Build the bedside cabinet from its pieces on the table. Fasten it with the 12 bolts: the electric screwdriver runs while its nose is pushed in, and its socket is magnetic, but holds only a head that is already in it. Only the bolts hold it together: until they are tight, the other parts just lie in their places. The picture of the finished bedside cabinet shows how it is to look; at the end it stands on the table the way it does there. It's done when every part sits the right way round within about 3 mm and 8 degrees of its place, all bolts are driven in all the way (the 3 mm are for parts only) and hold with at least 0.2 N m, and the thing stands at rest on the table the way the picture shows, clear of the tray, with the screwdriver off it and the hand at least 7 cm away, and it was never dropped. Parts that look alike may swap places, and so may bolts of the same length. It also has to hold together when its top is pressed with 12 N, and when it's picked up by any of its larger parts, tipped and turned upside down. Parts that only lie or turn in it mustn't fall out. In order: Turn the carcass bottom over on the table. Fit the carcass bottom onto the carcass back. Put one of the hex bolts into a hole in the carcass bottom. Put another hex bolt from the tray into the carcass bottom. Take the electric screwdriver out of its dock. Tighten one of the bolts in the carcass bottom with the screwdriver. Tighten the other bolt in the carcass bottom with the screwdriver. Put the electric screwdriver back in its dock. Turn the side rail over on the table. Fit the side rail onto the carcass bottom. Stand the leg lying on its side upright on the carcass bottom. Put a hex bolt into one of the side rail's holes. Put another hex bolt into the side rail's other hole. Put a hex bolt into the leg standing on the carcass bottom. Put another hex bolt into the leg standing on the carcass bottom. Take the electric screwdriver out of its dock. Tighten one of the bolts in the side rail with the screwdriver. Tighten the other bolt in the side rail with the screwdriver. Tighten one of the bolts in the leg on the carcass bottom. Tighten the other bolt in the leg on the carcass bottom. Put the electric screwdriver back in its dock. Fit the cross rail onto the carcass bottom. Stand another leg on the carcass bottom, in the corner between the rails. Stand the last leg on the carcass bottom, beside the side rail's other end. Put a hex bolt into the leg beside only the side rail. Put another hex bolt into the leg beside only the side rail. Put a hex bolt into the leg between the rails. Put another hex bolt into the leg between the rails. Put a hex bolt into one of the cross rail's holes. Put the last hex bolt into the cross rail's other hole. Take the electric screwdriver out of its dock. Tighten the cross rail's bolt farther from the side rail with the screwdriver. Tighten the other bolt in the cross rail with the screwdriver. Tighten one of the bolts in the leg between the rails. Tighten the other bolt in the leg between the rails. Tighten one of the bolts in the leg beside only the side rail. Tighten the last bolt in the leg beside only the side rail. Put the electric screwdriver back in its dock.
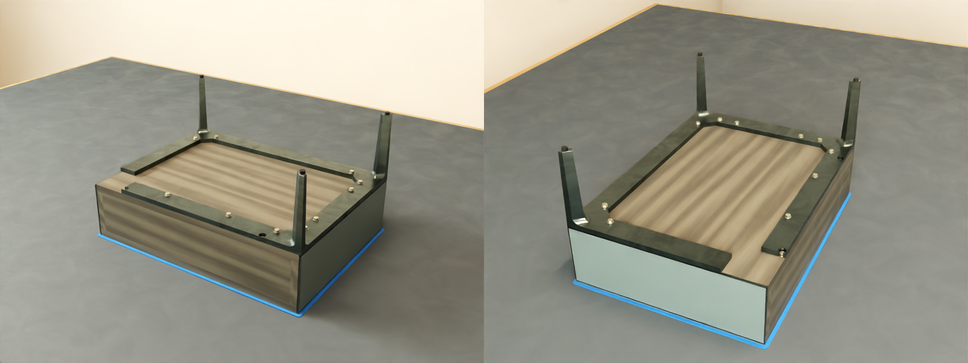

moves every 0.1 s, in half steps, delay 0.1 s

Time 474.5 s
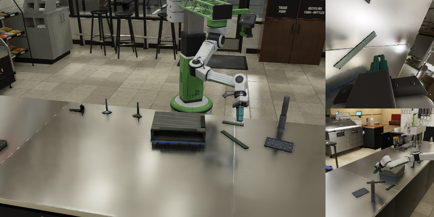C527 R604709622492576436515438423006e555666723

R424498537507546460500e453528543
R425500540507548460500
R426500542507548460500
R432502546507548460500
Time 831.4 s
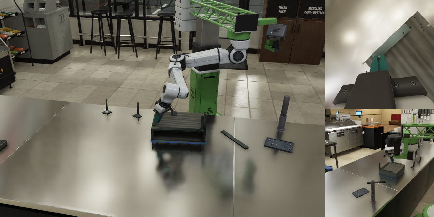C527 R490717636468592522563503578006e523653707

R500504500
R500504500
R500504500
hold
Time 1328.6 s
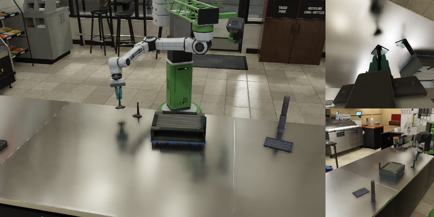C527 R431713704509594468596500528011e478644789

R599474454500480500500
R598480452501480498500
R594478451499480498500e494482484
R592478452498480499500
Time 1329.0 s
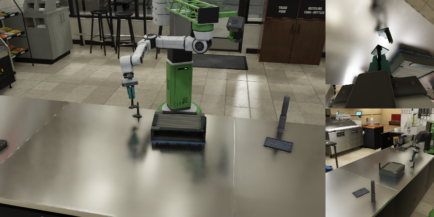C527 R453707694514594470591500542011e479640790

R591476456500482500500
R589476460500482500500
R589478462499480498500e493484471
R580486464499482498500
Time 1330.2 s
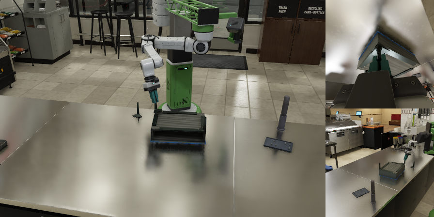C527 R488706676522594474577500564011e475638777

hold
hold
hold
hold
hold
hold
hold
hold
R500500500
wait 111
R500502500
R502506501
R502508501501498498500
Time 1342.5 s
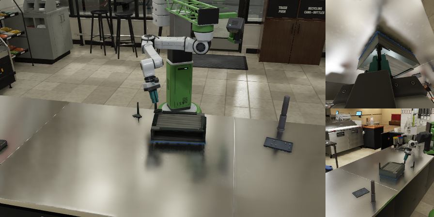C527 R488707677522594474577500564011e475638777

R502508501
R500506500
hold
hold
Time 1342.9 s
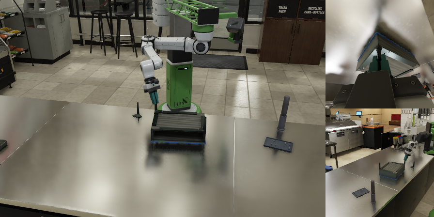C527 R488709677523594474577499564011e475640777

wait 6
R503500497
R507500496
R505502497499500502500
R501504498
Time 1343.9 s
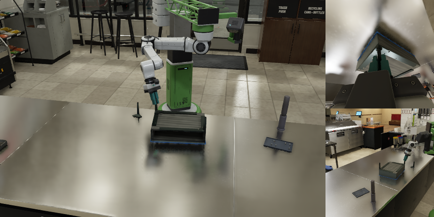C527 R489709676523594474577499564011e475640776

R498504499
R498504499
hold
hold
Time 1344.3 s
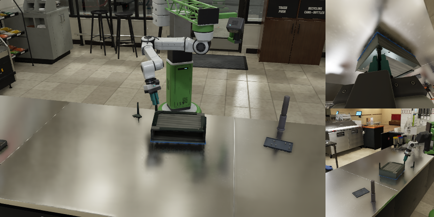C527 R489710676522594474577500564011e475640776

hold
hold
hold
hold
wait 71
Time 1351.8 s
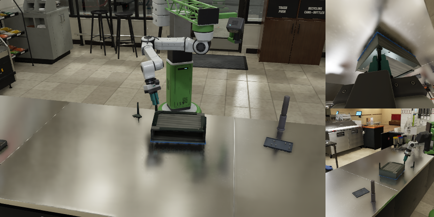C527 R489710676522594474577500564011e475640776

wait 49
R500502500500500500516
hold
hold
hold
hold
hold
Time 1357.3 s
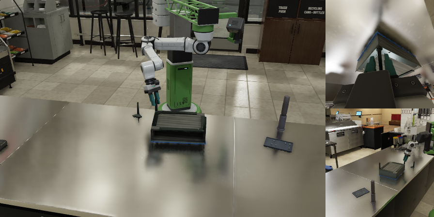C527 R489710676522594474577500564027e475641776

R499494502
R496478507
R491462512
R485452517502496501500
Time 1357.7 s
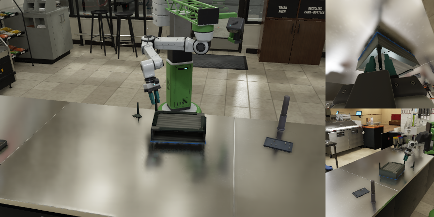C527 R488707677522594474577500564027e475640777

R481450518502486501504
R480456521503472503500
R479464523504458507500e501472496
R479470523504448507500
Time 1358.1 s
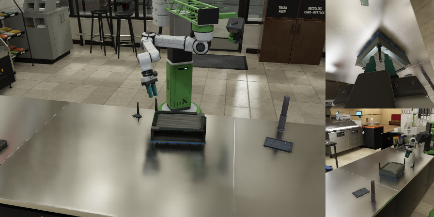C527 R484697681524595479566500575028e476634779

R479476523504442507500
R477482523504440507500
R475488524504440509500e498486485
R472494526504440509500
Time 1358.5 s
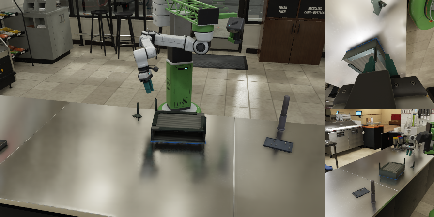C527 R479692686524597492528501596031e476631777

R472498528501440511504
R470502525501442511500
R471500523499442510500
R473500522497440510500
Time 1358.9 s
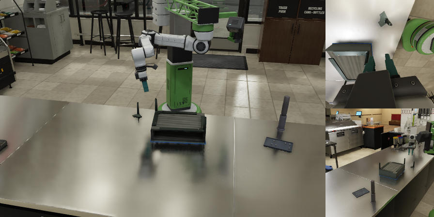C527 R473692692518598502484500599033e475630776

R473500522497440510500e502498509
R471504521497440510500
R470512519496440507500
R470526519494442507500
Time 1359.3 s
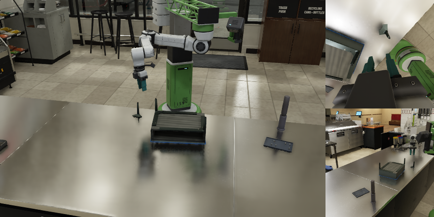C527 R467693696509599506442500582035e476630777

R470542519492442506504e504526524
R471556521492440506500
R472560519492444506500
R479560515493454504500
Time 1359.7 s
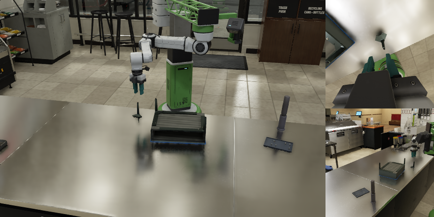C527 R460703701502600503413501549035e476637782

R489558511495466503500
R495548505497480503500e502524507
R498538501
R499524502
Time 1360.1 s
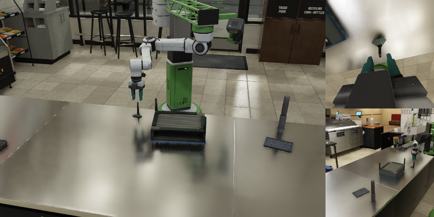C527 R458714702500600500404500529039e477644786

R500512500500500500503
hold
hold
hold
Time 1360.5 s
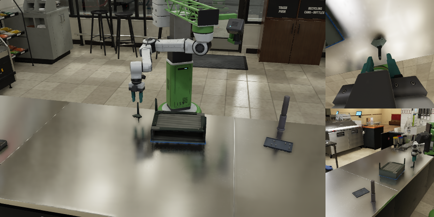C527 R458717702500600500404500528042e477646786

R500498500500500500495
hold
hold
R500500500500500500505
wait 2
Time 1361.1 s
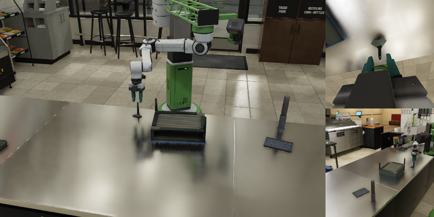C527 R458717702500600500404500528037e477646786

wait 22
R500512500
R498528499499500502497
R498536499499500502507
R501532498500498500504
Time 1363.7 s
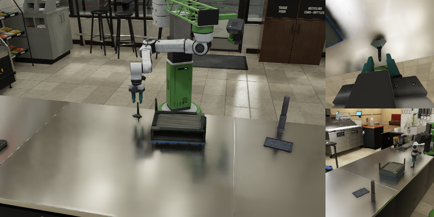C527 R458720702499600500404499528037e477648785

R502530499
R502526501500500500490
R501522502500500500495
R499518502
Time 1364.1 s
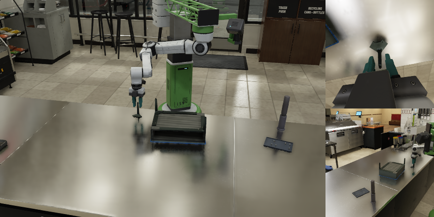C527 R458726702499600500404499528027e478653785

R498510501
hold
hold
R500500500498500501471
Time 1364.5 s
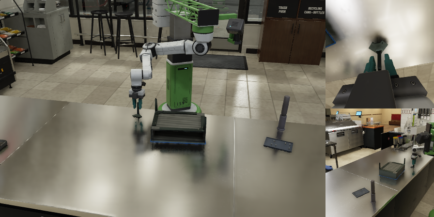C527 R458729702500600500404500528029e478654785

hold
R502498501500500500500
hold
hold
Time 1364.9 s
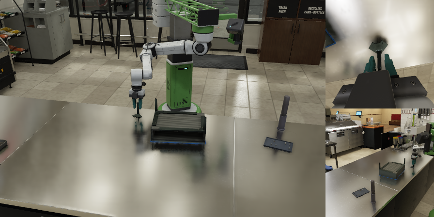C527 R458729702499600499404499528024e478654785

R500500500
hold
hold
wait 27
R500490500
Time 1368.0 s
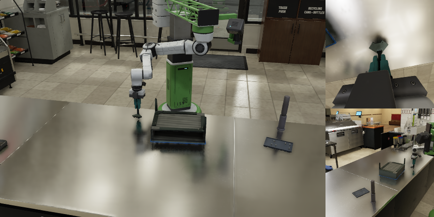C527 R458729702499600499404499528009e478654785

R500474500
R502456494500496500500e495468497
R504446485500486500500
R511442466500470500500
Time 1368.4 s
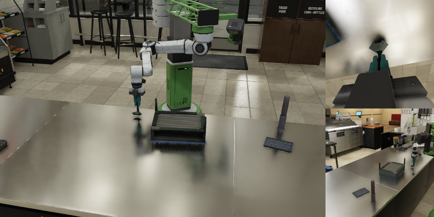C527 R458722702499600499403499525009e478651785

R520446449500454500500
R522452440500444500500
R523454438501440498500e489468441
R522456435500440500500
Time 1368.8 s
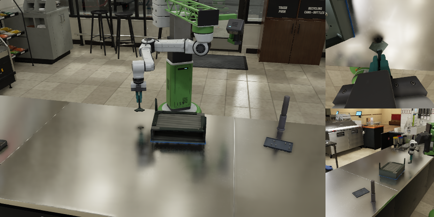C527 R462711690499600499401499489009e475644777

R520460435500440500500
R520470435500440500500
R518474432499440502500
R520484433500440500500e501490434
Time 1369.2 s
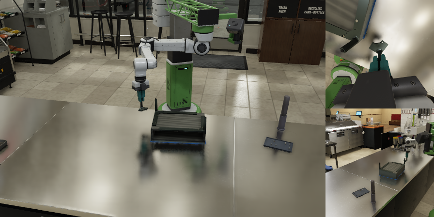C527 R467703676500600499416499446009e474639764

R522494433500440500500
R522500433500440500500
R522502433499440502500
R523504432498440501500e511502435
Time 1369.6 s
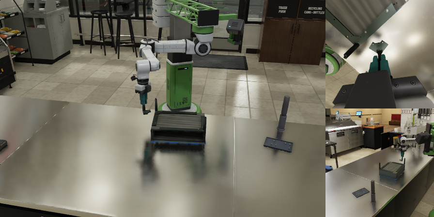C527 R471702661500600500448500415009e475639749

R521502431498440499500
R520498433500440500500
R520494435499438502500e518496434
R522496435499438502500
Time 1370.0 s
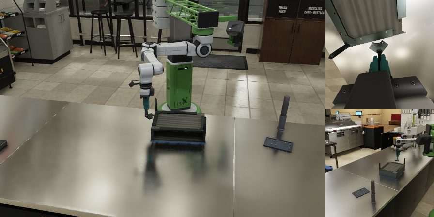C527 R476703647500600500491500400009e478640735

R520496435500440500500
R520496435500440500500
R517486436498440499500e532494436
R516490442498444499500
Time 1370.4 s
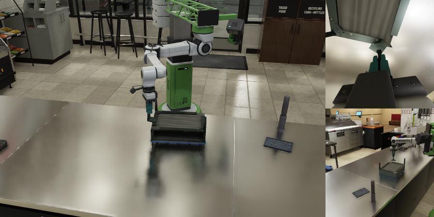C527 R480701632500600500537500407009e483640720

R513500452499454502500
R507510465499468502500
R503528482500484500500
R499528496e503510495
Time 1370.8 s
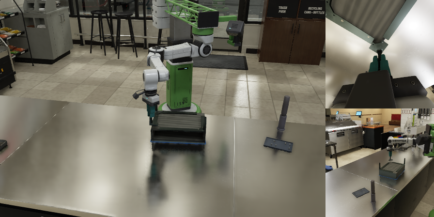C527 R483703623500600500563500422009e489641709

R498520499500498500500
R498510499
hold
hold
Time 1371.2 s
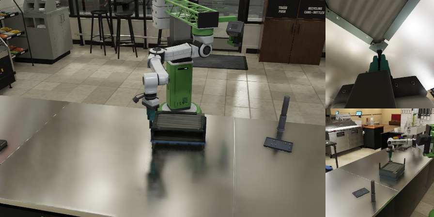C527 R482707623500600500564500423009e490643708

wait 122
R502500501
R504504499501500498500
R506506500501500496500
R506506500
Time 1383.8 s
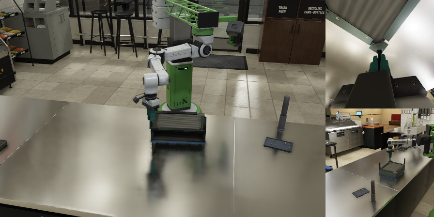C527 R483707623501600500564499423009e490643708

R502504501
hold
hold
hold
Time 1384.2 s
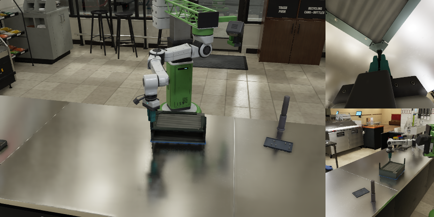C527 R483709623502600500564499423009e490644708

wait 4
R502500501
R503502503
R505502505
R505504503
R504504501
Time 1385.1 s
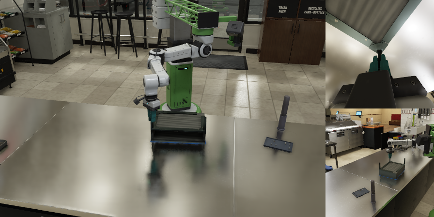C527 R484709623502600500564499423009e490644709

R502504501
R502504501
hold
hold
R502504501
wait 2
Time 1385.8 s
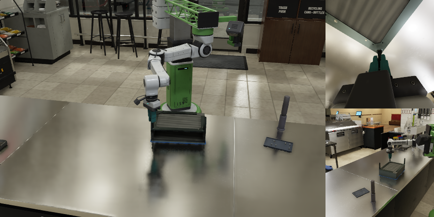C527 R484710623501600500564499423009e490645708

hold
hold
hold
hold
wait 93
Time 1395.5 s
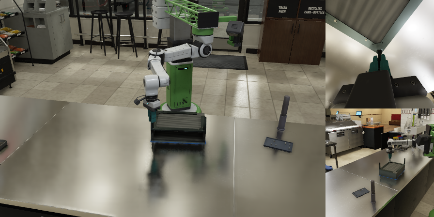C527 R484710623501600500564499423009e490645709

hold
hold
hold
hold
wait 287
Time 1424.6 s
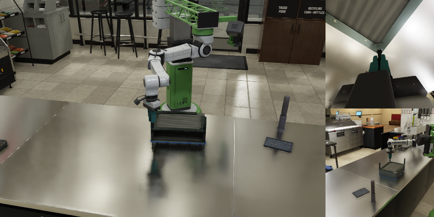C527 R484710623501600500564499423009e490645709

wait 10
R502504501501500498518
hold
R502504501498500499500
hold
hold
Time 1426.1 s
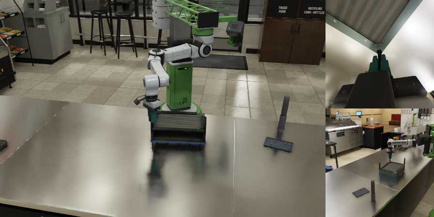C527 R484710623502600499564499423015e490645709

hold
hold
R500488500
R500468500
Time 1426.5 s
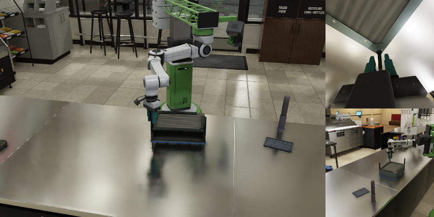C527 R484710623502600499564498423027e490645709

R502450501499502502500
R506442502501508502503e499462502
R514452508500520506500
R525470513496536514497
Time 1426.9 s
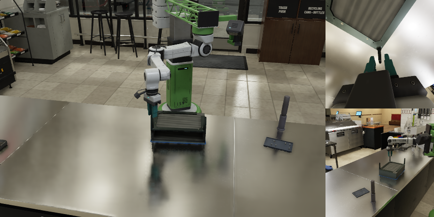C527 R485699623500600499560499420027e489640709

R532484521495550517500e490476522
R537482524495556519496
R540484527496558522500
R540484527496560522500e504468499
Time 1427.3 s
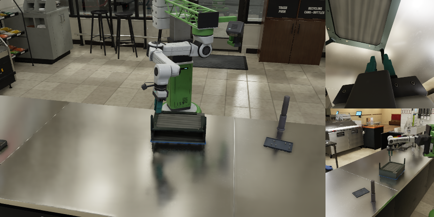C527 R493695628486599498527502404023e487634714

R540488527496560522500
R542488530499560520500
R541492532503560521500e524478471
R541496534507560520496
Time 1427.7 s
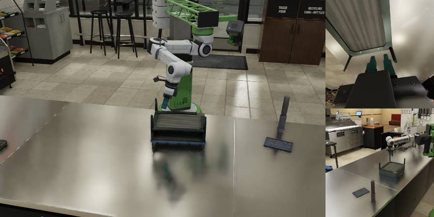C527 R501693634471596506482501402023e489628712

R542498536509560519500
R544496537511560520495e541468457
R546496535514560518505e549460455
R549496532514560516500
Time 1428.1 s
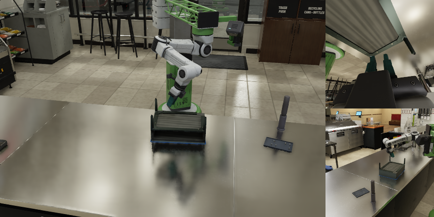C527 R511692642464589528441501420019e496623704

R549498534517560513500e539492463
R550498538518560511500e542478466
R550498538518560511500
R552498537521560508496e525502476
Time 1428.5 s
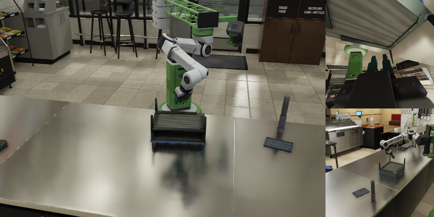C527 R522692650474581553411501454018e506619696

R555504533522560504500
R556508532522560502495
R558514530523558500505
R561514529521558497500e495518497
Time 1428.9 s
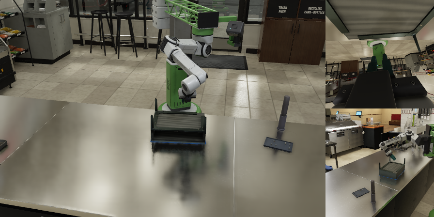C527 R533693657500570571400502498014e509621692

R559516526520558495500
R556516523520558495500
R547514519518548496500
R536510514511536497500
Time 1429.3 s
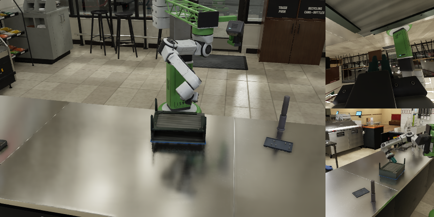C527 R546697663532558575408501539013e507625692

R523506508507524496503e479518517
R513504506505516497500
R505502503502508499495e487516509
hold
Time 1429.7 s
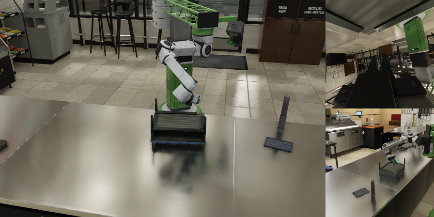C527 R551698664545553571416500554016e503628695

R500500500
R500498500500500500505
R500500500
hold
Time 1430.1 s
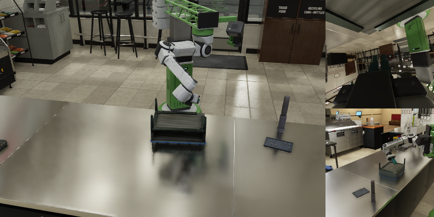C527 R551698664546553571416500554011e502630696

hold
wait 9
B502502500
B506505500
B510509500
